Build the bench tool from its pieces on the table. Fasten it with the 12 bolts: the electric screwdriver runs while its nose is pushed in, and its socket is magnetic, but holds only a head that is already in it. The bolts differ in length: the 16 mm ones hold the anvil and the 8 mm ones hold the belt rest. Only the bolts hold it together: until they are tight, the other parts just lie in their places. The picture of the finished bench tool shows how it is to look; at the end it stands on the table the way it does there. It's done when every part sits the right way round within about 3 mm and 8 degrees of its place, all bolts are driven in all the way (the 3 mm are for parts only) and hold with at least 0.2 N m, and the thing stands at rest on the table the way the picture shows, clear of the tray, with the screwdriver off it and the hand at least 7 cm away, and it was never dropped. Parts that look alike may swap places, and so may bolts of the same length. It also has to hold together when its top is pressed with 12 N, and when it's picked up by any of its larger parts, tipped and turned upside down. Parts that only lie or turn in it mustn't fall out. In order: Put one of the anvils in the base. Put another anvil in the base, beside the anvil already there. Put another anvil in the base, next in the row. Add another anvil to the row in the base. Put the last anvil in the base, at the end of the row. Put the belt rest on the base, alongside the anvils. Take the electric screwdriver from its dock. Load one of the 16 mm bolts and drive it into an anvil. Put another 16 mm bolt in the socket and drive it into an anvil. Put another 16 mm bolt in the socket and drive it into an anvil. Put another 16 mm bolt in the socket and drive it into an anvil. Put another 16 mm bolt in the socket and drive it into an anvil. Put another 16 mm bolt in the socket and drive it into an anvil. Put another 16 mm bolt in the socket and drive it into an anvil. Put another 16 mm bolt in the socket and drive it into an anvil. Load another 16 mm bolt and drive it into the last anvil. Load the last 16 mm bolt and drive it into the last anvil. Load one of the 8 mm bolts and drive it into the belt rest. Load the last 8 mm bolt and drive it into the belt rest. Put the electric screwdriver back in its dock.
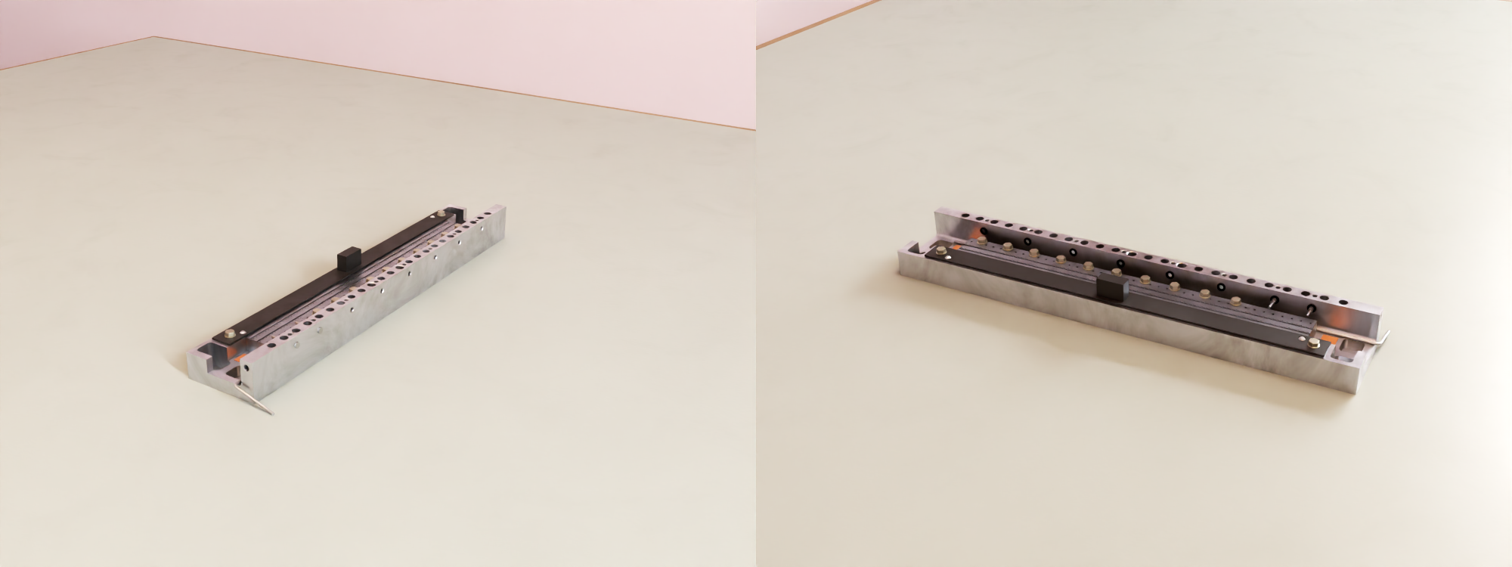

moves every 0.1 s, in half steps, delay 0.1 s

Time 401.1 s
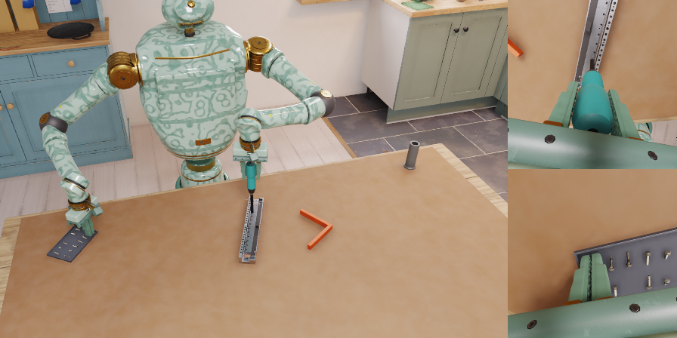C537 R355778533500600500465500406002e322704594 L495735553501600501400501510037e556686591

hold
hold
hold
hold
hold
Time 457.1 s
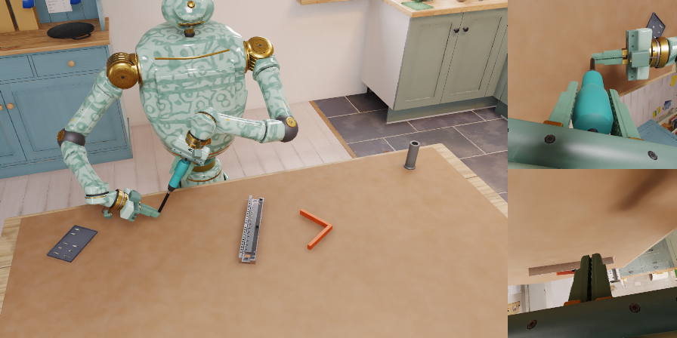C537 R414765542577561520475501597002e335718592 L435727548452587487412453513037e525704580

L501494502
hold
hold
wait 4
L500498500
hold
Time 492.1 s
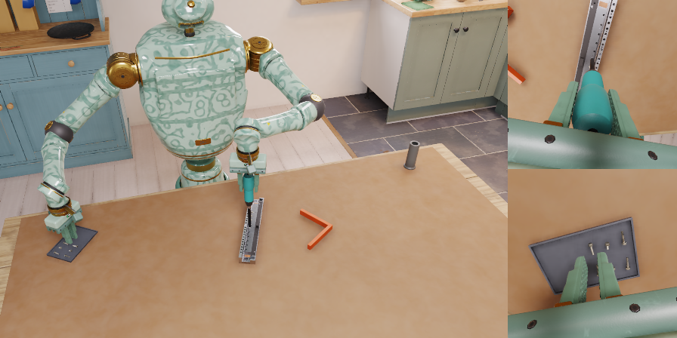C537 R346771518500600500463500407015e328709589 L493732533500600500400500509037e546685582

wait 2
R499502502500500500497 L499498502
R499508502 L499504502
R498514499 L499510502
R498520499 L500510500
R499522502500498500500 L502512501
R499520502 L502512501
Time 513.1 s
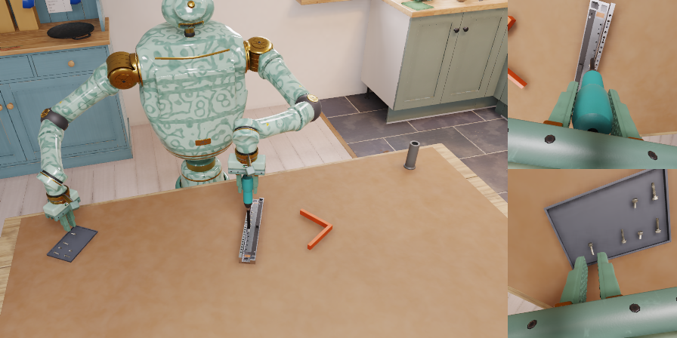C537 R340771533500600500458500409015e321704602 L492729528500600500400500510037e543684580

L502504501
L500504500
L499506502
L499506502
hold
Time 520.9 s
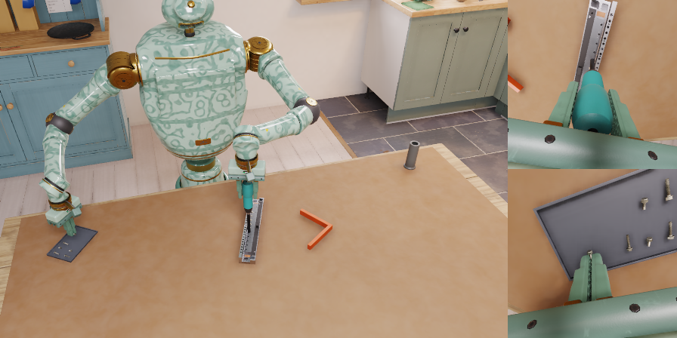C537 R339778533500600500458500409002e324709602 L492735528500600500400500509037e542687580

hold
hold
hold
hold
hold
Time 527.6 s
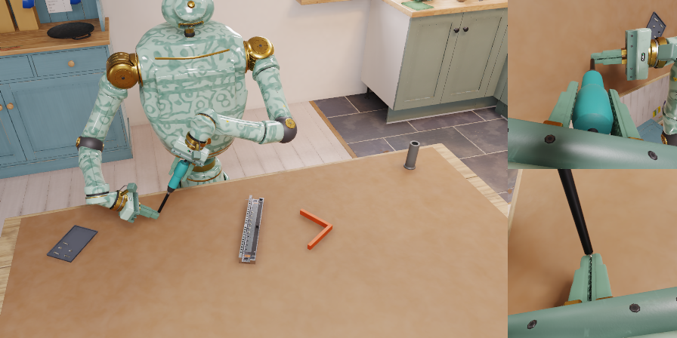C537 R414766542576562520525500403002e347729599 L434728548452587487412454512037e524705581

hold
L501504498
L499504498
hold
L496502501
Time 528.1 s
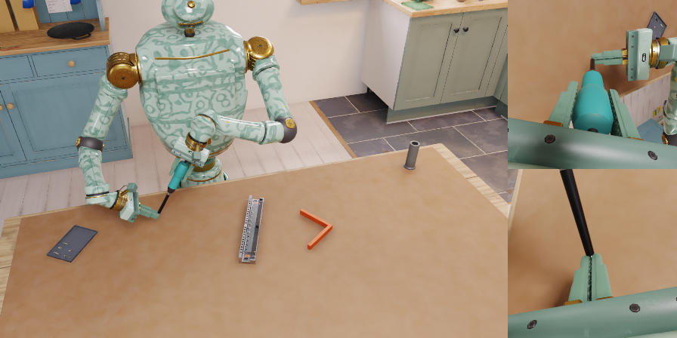C537 R414766542576562520525500403002e347729599 L434729547452587488412453513037e524705581

L499498504
L503496505
L503496503
L504496501
L502496501
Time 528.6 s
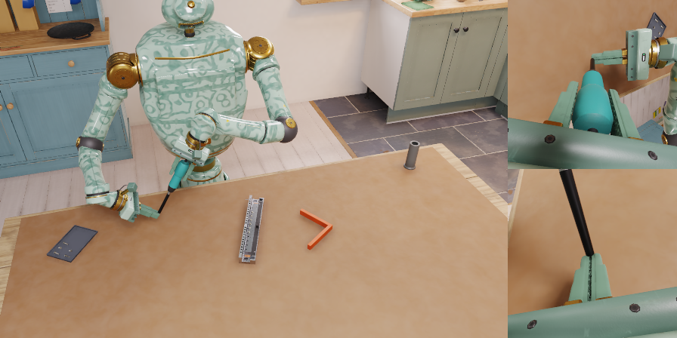C537 R414766542576562520525500403001e347729599 L435728548452587487412453512037e524705581

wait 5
L501496502
hold
R499500502
hold
hold
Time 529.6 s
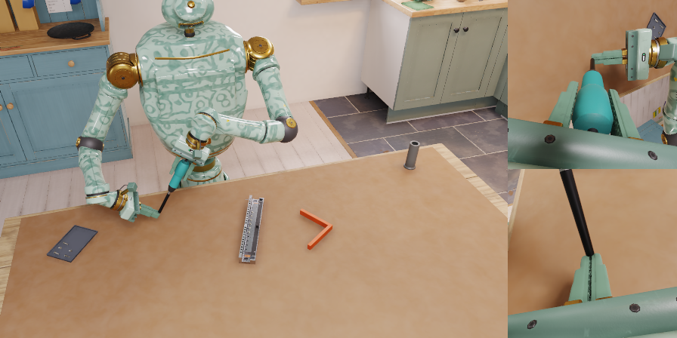C537 R414765542576561520525500403001e347729599 L435728548452587487412453512037e525705581

hold
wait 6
R500500500500500500510
hold
hold
R494494500 L506490502
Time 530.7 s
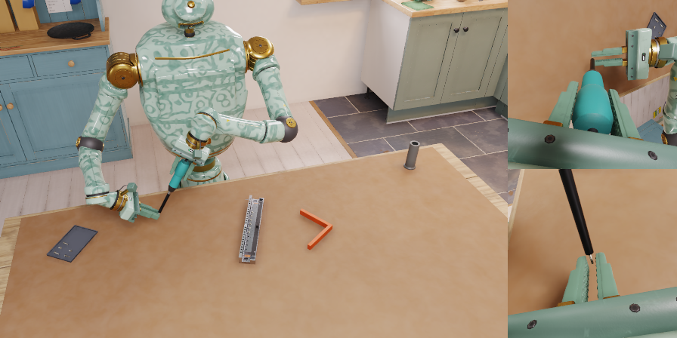C537 R414766542576561520525500403011e347729599 L435728548452587487412454512037e524704581

R486486498 L512480503
R470482490500502506500 L527472499501500498500e518484496
R452482479503504513500 L546470491502500492500
R431488465506510524500 L568476479504500486500
R412498456507516537505e461460467 L585486467505500481500
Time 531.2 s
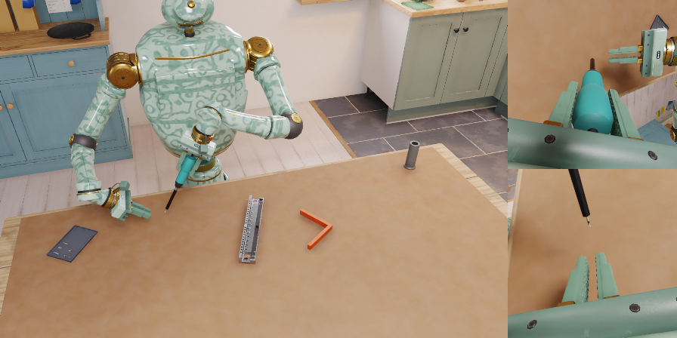C537 R406762539573566519523503403011e342726597 L443722547456589488411457512037e528700580

R404504450507518543500 L594494457507500475500
R404506450505520543500 L595496455507500475500
R402506447503522542500 L597494455505500474500e526460496
R403504445501524542500 L596492459505500474500
R403504445499524543500e490472468 L596492459507500475500
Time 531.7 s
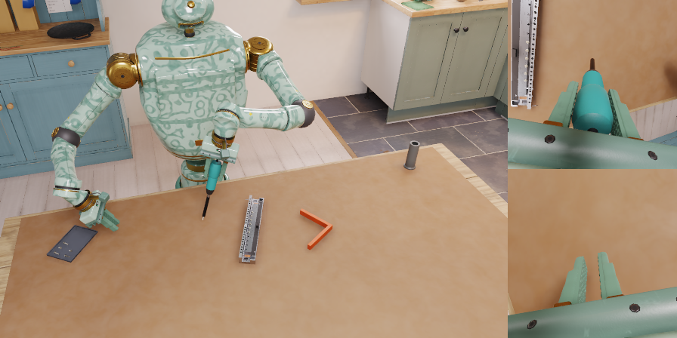C537 R380763525545588512501513401016e333714588 L468721535477597494403478510037e538688578

R404504448497524543500 L594494459506500477500
R404502450497526541500 L593496461504500476500
R404502450496526540500 L591502468504500476500
R415510455493522535500e510496478 L563514480505500483500
R432522461492518529500 L530528489
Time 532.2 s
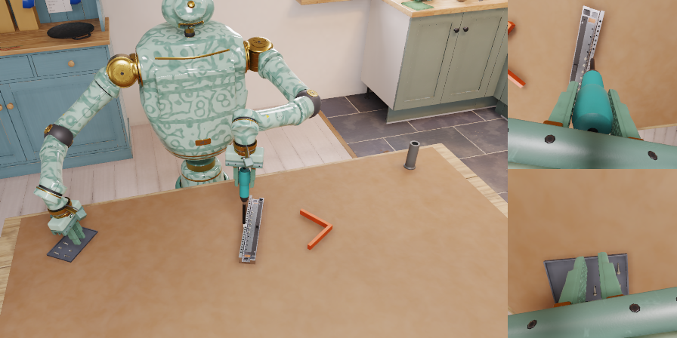C537 R354765510511599503473506404016e331707580 L492721525498600499400498510037e542679578

R457528476495512519500 L507530496
R484528492 L501520498
R498518501 L500510500
R501506502
hold
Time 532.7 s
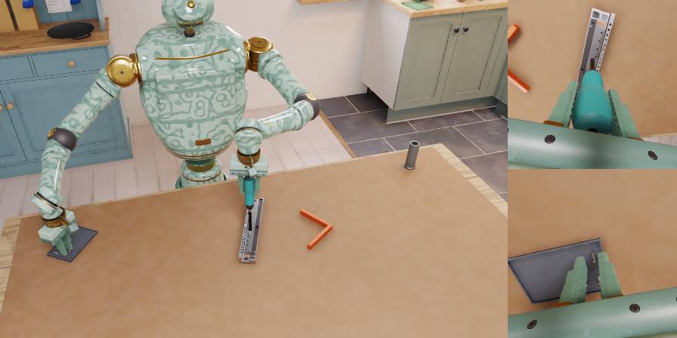C537 R346771506500600500466500406016e334709577 L494727524500600500400500510037e541682578

hold
hold
hold
hold
hold
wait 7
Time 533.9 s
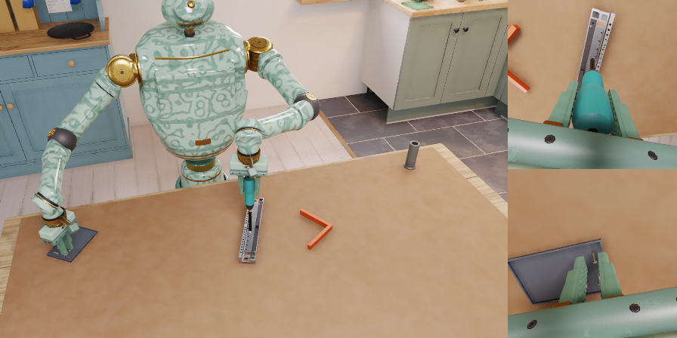C537 R346771506500600500466500406016e334709577 L494727524500600500400500510037e541682578

hold
hold
hold
hold
hold
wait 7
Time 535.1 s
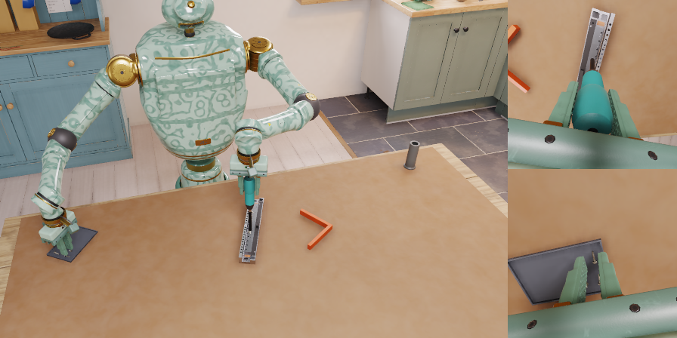C537 R346771506500600500466500406016e334709577 L494727524500600500400500510037e541682578

hold
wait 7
L498498501
L496500499
L494502498
L494504498
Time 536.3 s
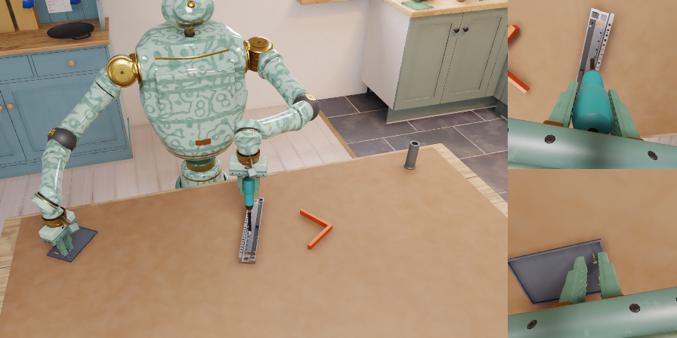C537 R346771506500600500466500406016e334709577 L493728524500600500400500510037e541682578

L494504498
L496502499
L499502502
L499502502
L500502500
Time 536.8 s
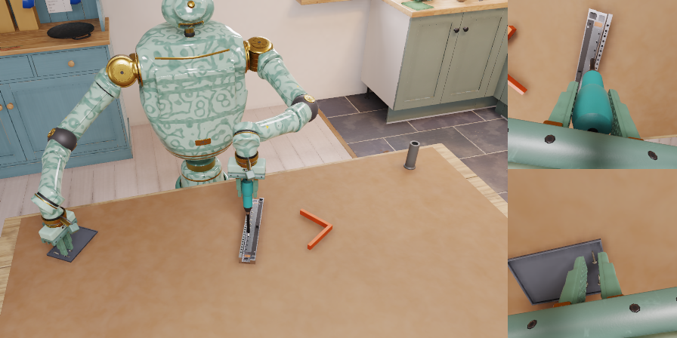C537 R346771506500600500466500406016e334709577 L492729523500600500400500510037e540683578

L500500500
L499502502
L501502502499500498500e498510501
L502504501
L500506500
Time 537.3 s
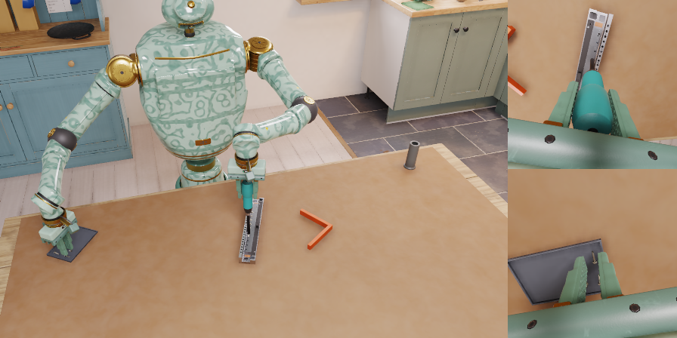C537 R346771506500600500466500406016e334710577 L492731523500600500400500510037e540685578

hold
hold
hold
hold
hold
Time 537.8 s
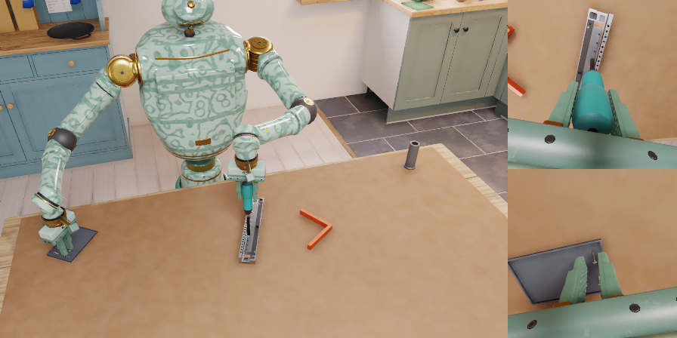C537 R346771506500600500466500406016e334710577 L492732523500600500400500510037e539686578

R499500502500500500494
R499504502495500503500 L500502500
R499510502489500503500 L500508500
R499516502484500506500 L499510502
R500518500480500507500 L501512502
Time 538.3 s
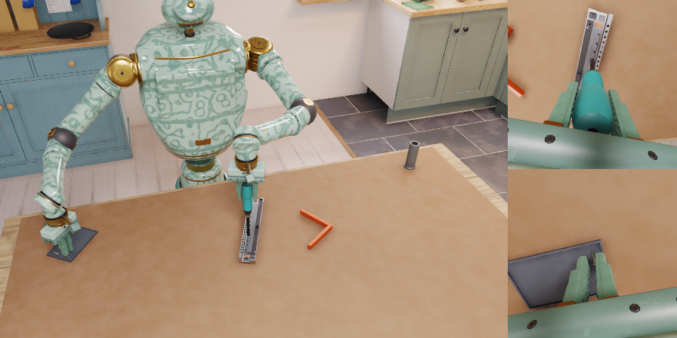C537 R346772506498600495466494406010e334710579 L492733523500600500400500510037e539686578

R500516500482500506500 L502512501
R500514500486500505503
R500512500 L502510499
R500510500498500501496
R499506502 L504510501
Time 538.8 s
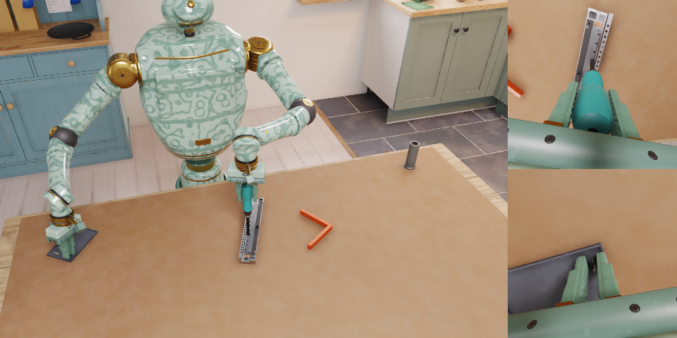C537 R346776506494598483467482407013e332712585 L492733523500600500400500510037e539687578

R501504502
R499502502505502497500
R499504502512500495500 L502510501
R502502501518500494500 L502510501
R502502501520500493500
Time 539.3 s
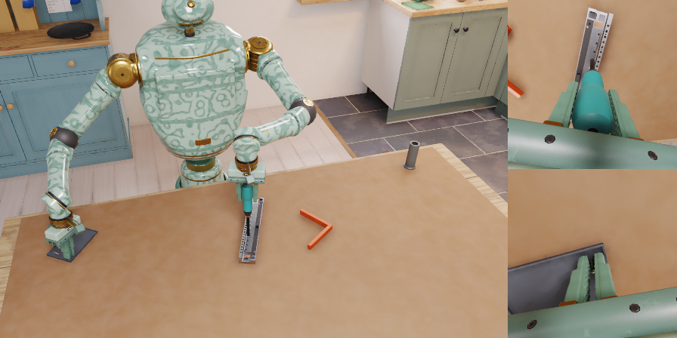C537 R346777507496599488466488407008e333712584 L492734523500600500400500510037e539687578

R500502500516500494500 L502510501
R500502500511500497500 L502512501
hold
hold
R501500498500500500500
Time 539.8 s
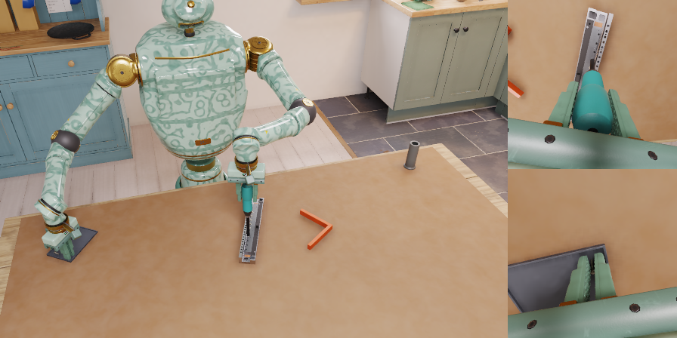C537 R346778507500600500466500406008e336712578 L492734523500600500400500510037e539687578

R501500498500500500503
R501500498500500500503
R500500500500500500497
hold
R500500500500500500497
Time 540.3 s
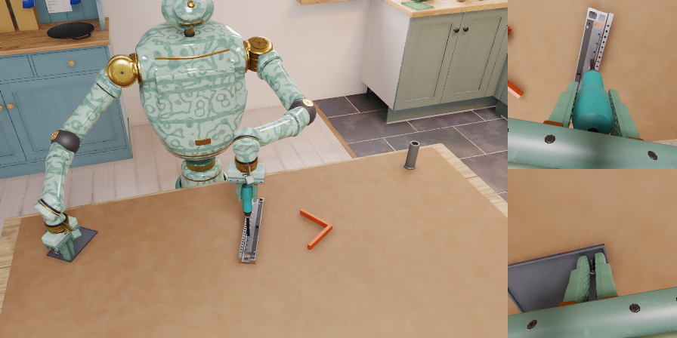C537 R346778507500600500466500406006e336712578 L492734523500600500400500510037e539687578

R501500498500500500497
hold
hold
hold
R502500501500500500497 L499510502
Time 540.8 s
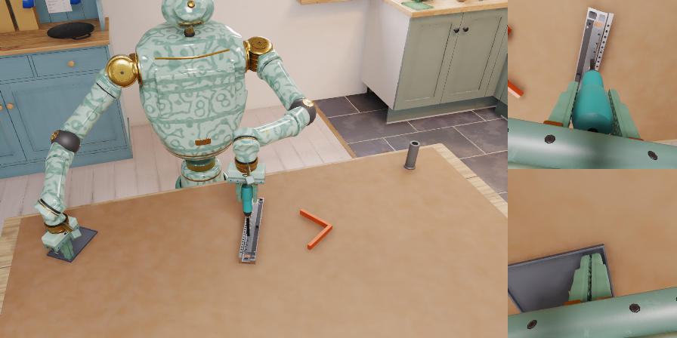C537 R346778507500600500466500406002e336712578 L492734523500600500400500510037e539687578

R502500501500500500504
hold
hold
L502510501
hold
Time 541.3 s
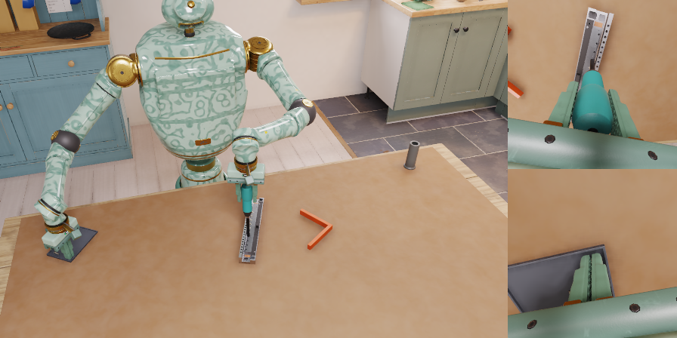C537 R346778507500600500466500406002e336712578 L492734523500600500400500510037e539687578

hold
hold
hold
L502510501
hold
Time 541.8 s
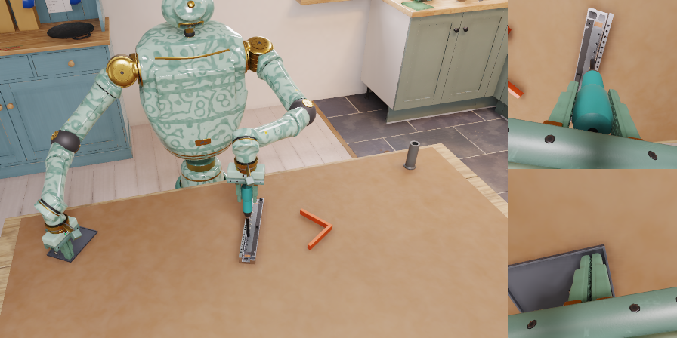C537 R346778507500600500466500406002e336712578 L492735523500600500400500510037e539688578

hold
hold
hold
hold
hold
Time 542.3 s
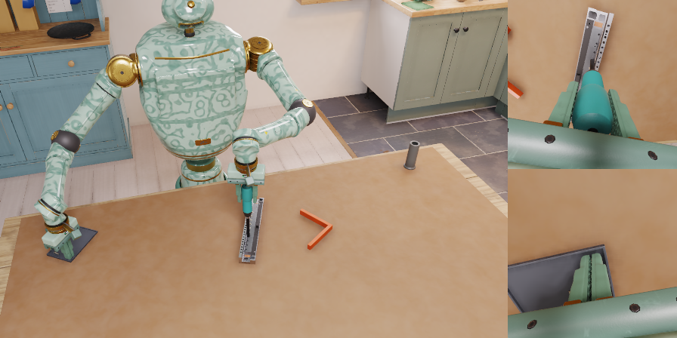C537 R346778507500600500466500406002e336712578 L492735523500600500400500510037e539688578

L501508502501500498490
L501510502501502498490
L503510503501502498490
L504508501501500498490
hold
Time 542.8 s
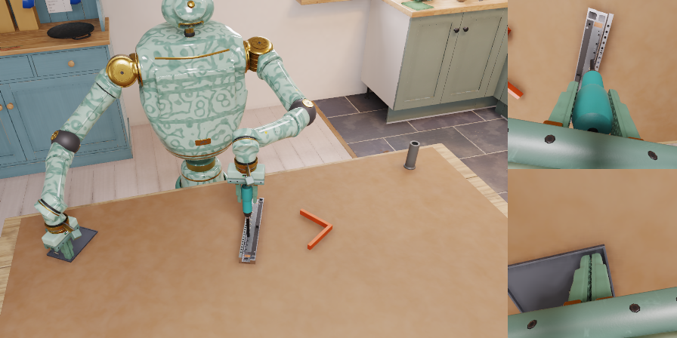C537 R346778507500600500466500406002e336712578 L492735523500600499400500510037e539688579

L501508502501500498500
hold
hold
hold
hold
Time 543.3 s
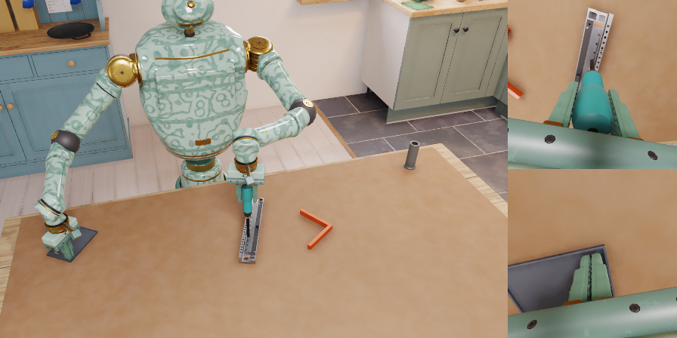C537 R346778507500600500466500406002e336712578 L492735523500600499400500509037e539688579

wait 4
R500496500
R499484502 L502506501
R503468503500502500500 L502502499
R508454508501508496500 L502496501
R519450513504520493500 L504492501
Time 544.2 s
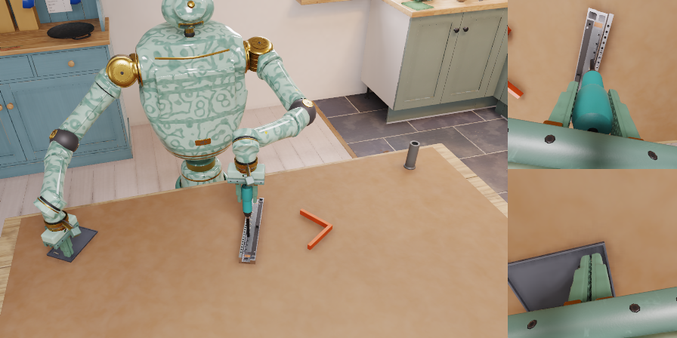C537 R346774507500600500465500406002e335711578 L492734523500600500400500509037e539687578

R539466523508542486500 L504484501
R558484530511560480500e496504514 L501470502
R566496534514568477500 L492454506498500499500
R567500536518570478500 L479450511498500506500
R567502534520568478500 L458460520497500512500
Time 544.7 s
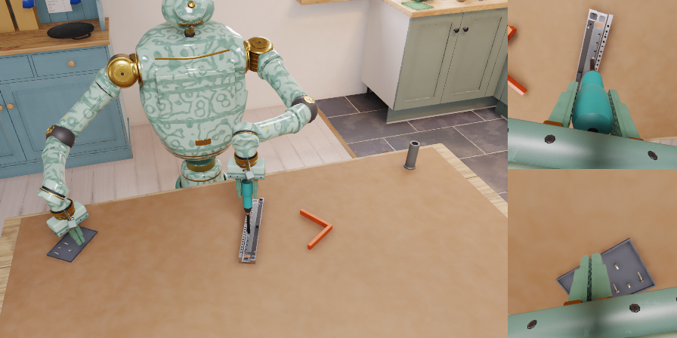C537 R358767513514599504431513429002e332709581 L492728524500600499400500510037e540683578

R566502532524566479500 L440476532495500517500
R566502534528566480500 L429486541495500519500
R567500534530566481500e502512515 L425490542496500522500e495528505
R566498534532564482500 L421490539496500522500
R566498532534562482500 L420490537494500521500
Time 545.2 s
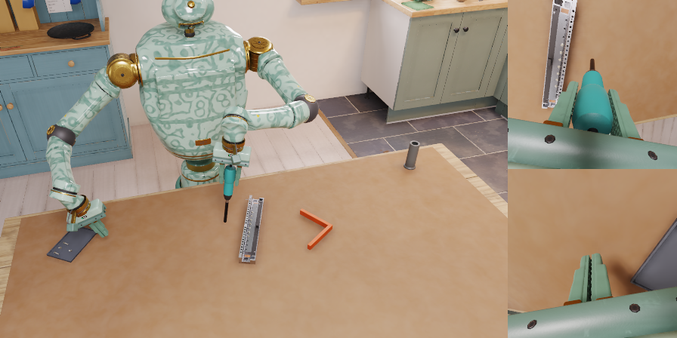C537 R375767522536593510408537488002e331711584 L476722532485599495402485510037e540685578

R564496531538562483500 L420490537494500521500
R563496535541560484500 L424490536494500521500
R563494535543558485500e507512514 L426486536494500521500
R565494536545556485500 L428484537494500521500
R565496536547554486500 L429488535494500521500e474538505
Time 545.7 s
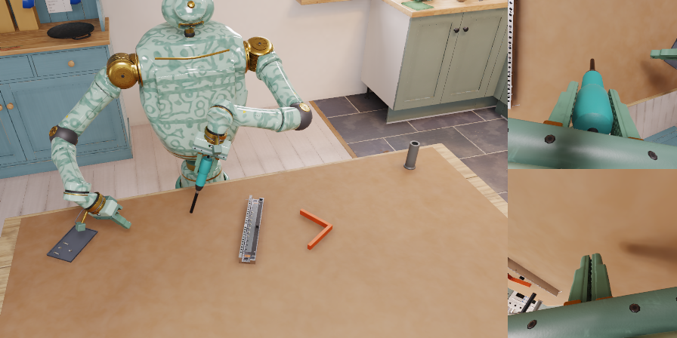C537 R393767531556581515426542552002e332713588 L455720541466594490406467511037e535691578

R567496536549552488500 L432494532495502519500
R565496536553548489500 L447506519496500514500
R559496534551544489500 L464516509498500508500
R547496527542534490500 L479518501
R531496516529522493500e510514509 L490514499
